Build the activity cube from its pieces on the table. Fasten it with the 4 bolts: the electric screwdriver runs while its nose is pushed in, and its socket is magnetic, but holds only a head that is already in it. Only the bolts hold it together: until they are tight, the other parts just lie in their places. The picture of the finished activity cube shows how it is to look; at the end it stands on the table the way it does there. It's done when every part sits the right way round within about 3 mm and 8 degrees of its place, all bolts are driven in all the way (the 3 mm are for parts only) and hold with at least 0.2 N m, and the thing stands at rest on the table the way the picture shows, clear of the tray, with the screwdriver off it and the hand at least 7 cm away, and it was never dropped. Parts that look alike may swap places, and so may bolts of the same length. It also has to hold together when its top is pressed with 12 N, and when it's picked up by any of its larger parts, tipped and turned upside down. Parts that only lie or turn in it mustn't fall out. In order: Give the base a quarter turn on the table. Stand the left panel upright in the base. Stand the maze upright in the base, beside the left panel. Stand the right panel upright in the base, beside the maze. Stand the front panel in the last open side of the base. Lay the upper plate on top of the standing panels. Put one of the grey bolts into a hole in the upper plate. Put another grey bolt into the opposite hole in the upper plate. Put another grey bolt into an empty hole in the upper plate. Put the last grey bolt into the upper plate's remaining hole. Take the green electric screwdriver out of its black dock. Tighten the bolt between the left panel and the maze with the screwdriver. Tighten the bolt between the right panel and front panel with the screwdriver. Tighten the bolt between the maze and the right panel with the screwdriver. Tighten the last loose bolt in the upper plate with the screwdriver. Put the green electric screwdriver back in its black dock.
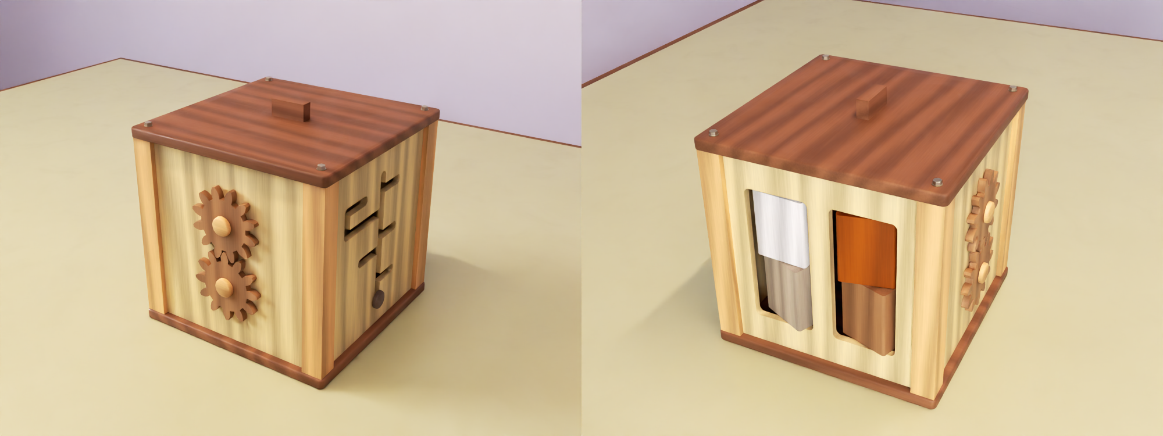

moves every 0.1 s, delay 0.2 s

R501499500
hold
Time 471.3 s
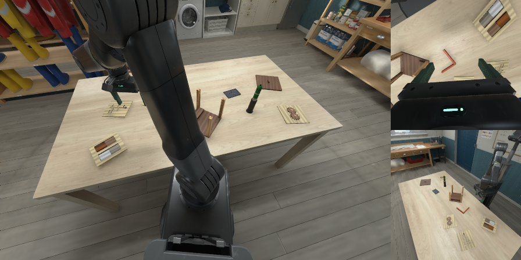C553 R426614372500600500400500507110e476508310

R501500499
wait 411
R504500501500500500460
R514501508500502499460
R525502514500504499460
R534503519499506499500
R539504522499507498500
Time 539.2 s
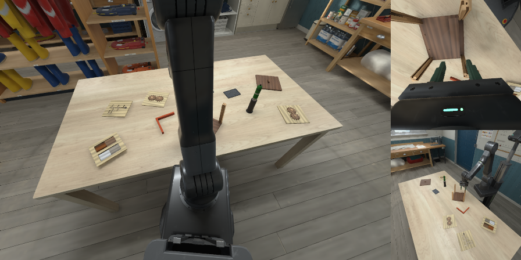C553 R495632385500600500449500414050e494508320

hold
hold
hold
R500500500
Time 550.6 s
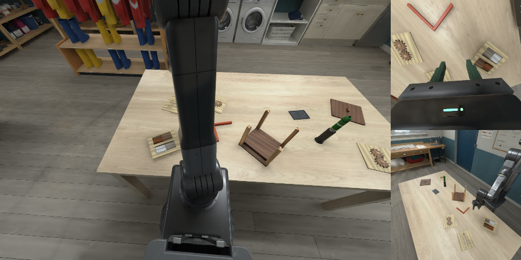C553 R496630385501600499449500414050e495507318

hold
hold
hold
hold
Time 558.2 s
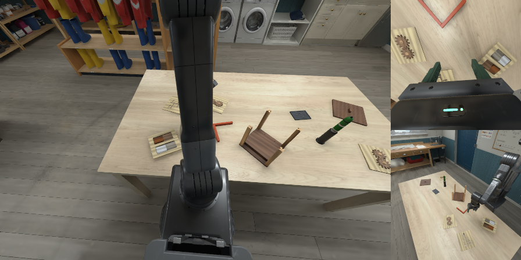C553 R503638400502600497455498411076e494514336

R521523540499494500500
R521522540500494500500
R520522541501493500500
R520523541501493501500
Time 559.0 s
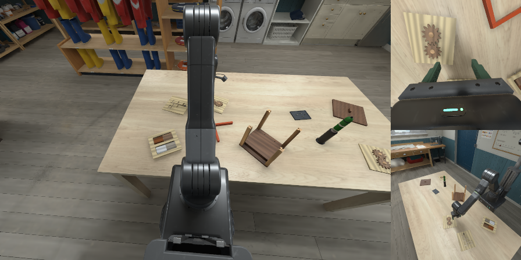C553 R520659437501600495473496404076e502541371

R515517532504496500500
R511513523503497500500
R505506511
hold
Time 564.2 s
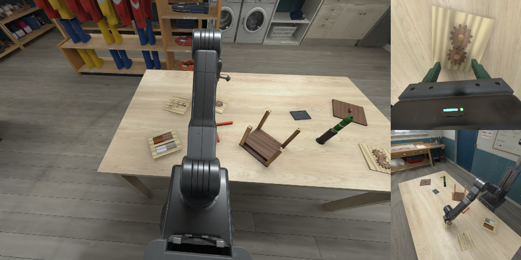C553 R527671451500600500480500402076e507556381

R500519498
R500516498
R500511499
R500506499
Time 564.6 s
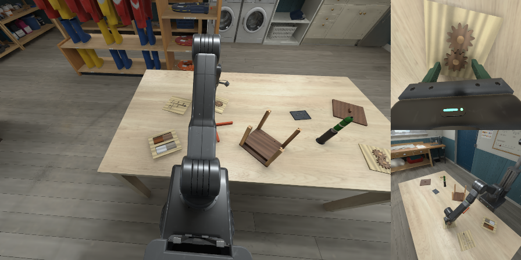C553 R527680451500600499480499402076e507561384

hold
hold
hold
hold
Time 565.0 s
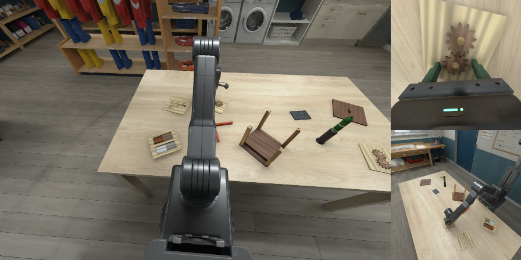C553 R527683451500600500480500402076e507562385

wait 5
R500500499500500500471
hold
hold
hold
hold
R500501499
hold
hold
hold
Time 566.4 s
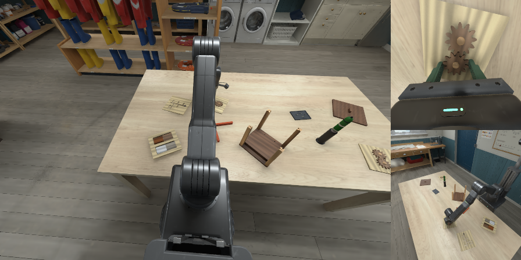C553 R527682451500600500480500402062e507562385

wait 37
R500500499
R500494499
R501485498
R504477494499501498500
R507473489498502497500
R511473482496503494500
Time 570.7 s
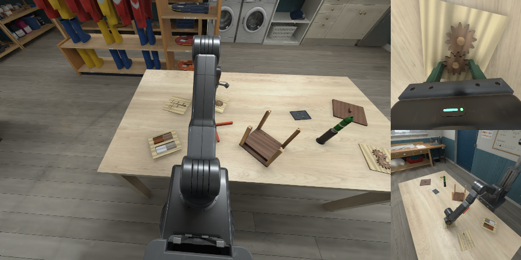C553 R528677449501600499479500402062e507558382

R516473475494503491500
R518472469492504490500
R520470465491505489500
R522469464490504488500
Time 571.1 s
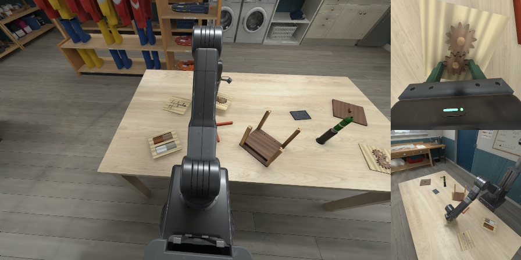C553 R533667441510599492475495403062e507549376

R522468464490504488500
R523469463490505488500
R524470463490505487500
R524471463490505487500
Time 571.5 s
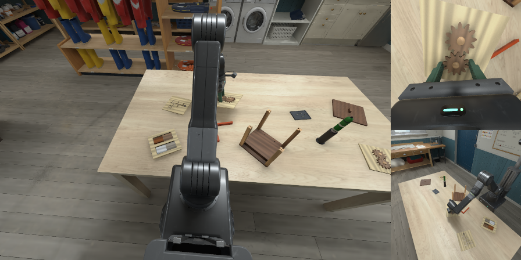C553 R544652423528593475465486407062e507540369

R525473463490505488500
R526474463490505488500
R526474463490505487500
R527476462490505487500
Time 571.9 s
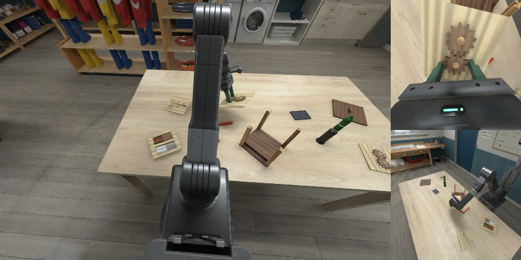C553 R554641409540583462456481412062e509534364

R528478461491505487500
R528480460491505488500
R529482459490505488500
R528485460490504488500
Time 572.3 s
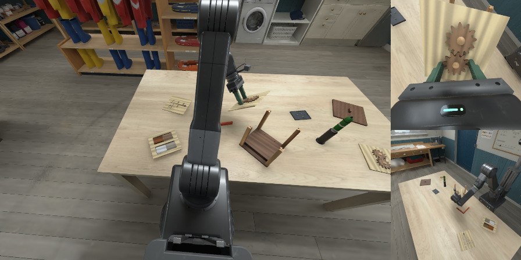C553 R566631393551568448446478419062e513530359

R527487461491503489500
R524489464492503490500
R519492469493502492500
R511496481495501496500
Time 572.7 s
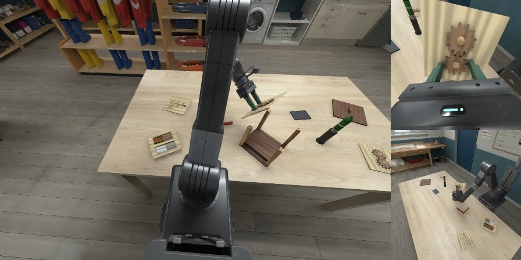C553 R578625375557551436437477426062e519529356

R503498492
R499499498500500499500
R499499500
hold
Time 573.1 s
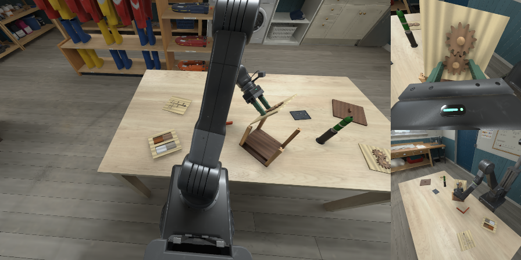C553 R583624369559544432435476428062e521529356

hold
R499499499
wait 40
R501500500
R503502501501500498500
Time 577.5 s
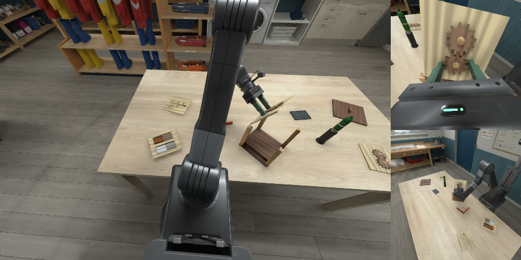C553 R583624369559544433435477428062e521529356

R503504501
R502504501501500498500
R501503500
R500503499
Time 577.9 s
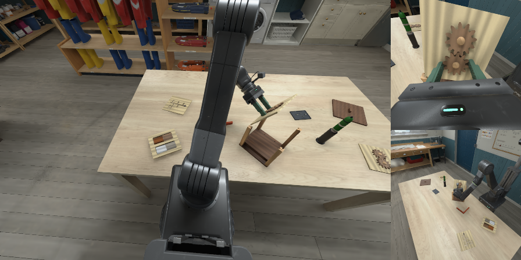C553 R584625370560544433434479427062e522530357

R499502498
R499502499501499500500
R499501499
R499500498
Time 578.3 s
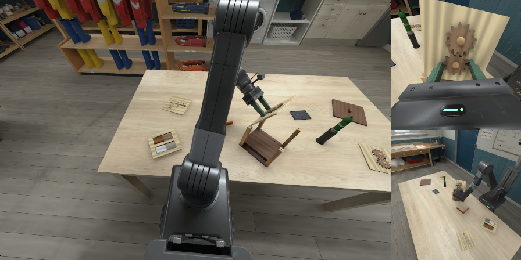C553 R584627370561544434435480427062e522531358

R498500498
R498500498
R498500498499500500500
R499501498499501501500
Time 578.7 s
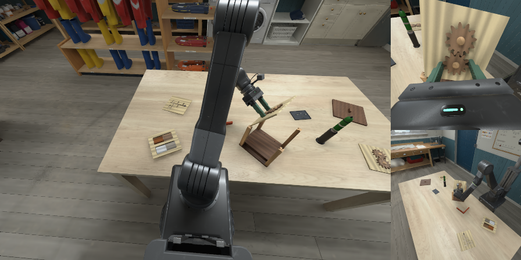C553 R584627369561544434435480427062e522531357

R500501499499501501500
R500501499499501501500
R500501499499500501500
R500500499
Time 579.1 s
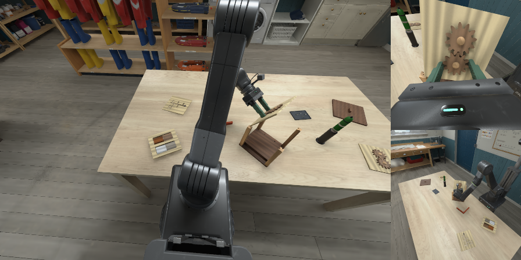C553 R584628369559544432435477428062e522531358

hold
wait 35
R499500499499500499500
R499499500497501498500
R499499500495500496500
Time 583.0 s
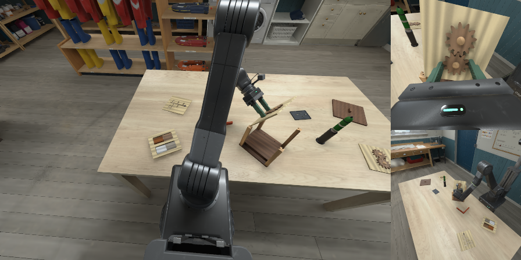C553 R584628370559543432435477428062e522532359

R498499501493500494500
R497499502492500493500
R497499502492500493500
R498499502492500493500
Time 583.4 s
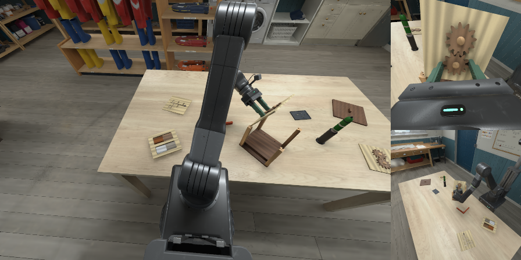C553 R583627371563532429433475430062e522536363

R498499501492500493500
R497499501491500493500
R497500502491500492500
R497500502491501492500
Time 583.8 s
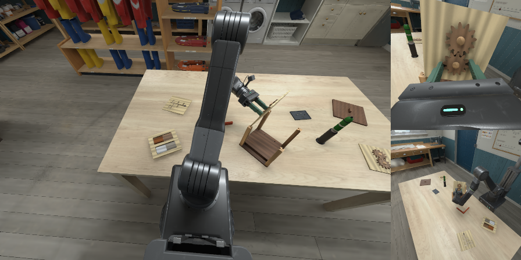C553 R582627372565514426430474433062e522542369

R497500502491501493500
R497501501493500495500
R498501500496500497500
R499500500
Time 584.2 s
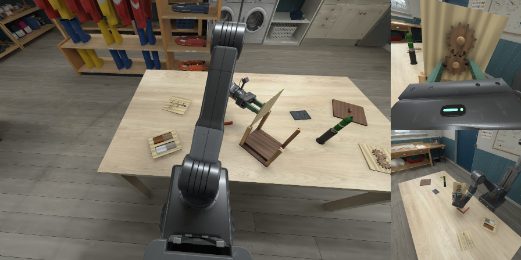C553 R581628373566500425428473436062e522550374

hold
hold
hold
hold
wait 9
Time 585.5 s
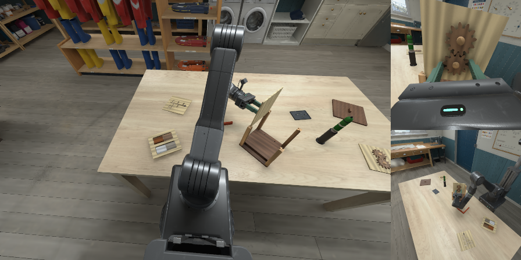C553 R581628374566499425427473437062e522551375

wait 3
R499500499500500499508
R499503499
R499506499
R499510499
R499514499
R499518499500501501500
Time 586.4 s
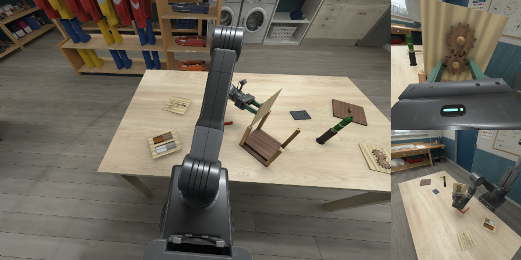C553 R580631374566499425427474437063e523553377

R499521499501501501500
R499524499502501501500
R499526499502501502500
R499528499503501503500
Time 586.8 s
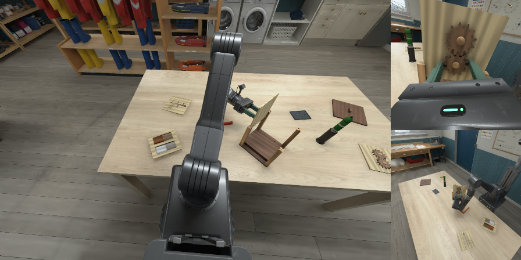C553 R580639374565500424427474437063e524560381

R499528499504502504500
R499528500506503505500
R499528500507503505500
R499525499506502505500
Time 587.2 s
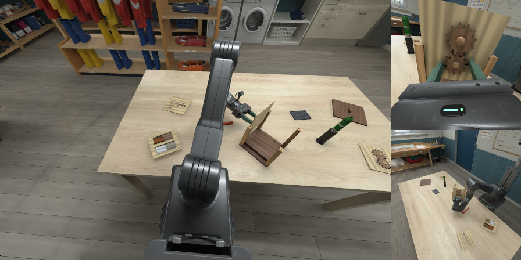C553 R580652374564507423427473437063e524567384

R499523499505502505500
R499518499504502503500
R499514498503501502500
R500510498502501502500
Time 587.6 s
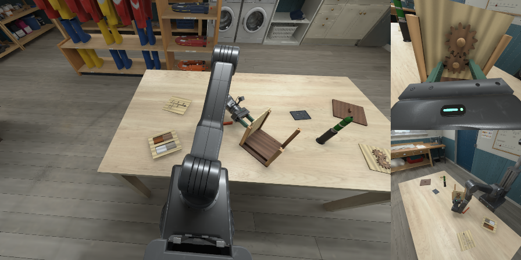C553 R580664374560518422427474437063e525571386

R500507499
R499505499
R499503499
hold
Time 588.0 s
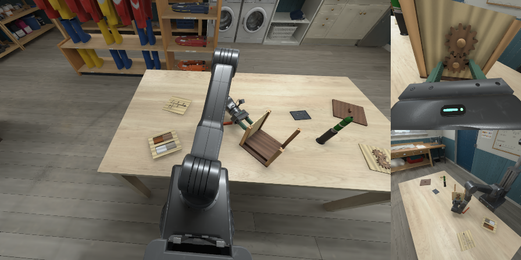C553 R580668374560520422427474437063e526573387

R500501498
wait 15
R500501498500500501514
R500501498500500501509
hold
hold
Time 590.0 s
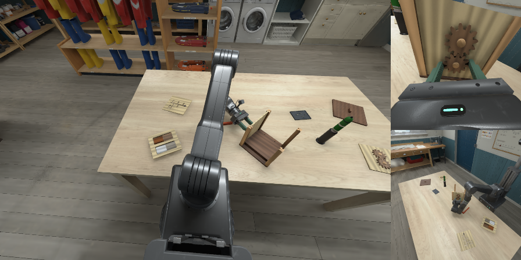C553 R580668374560520422427474437063e526574387

hold
hold
hold
hold
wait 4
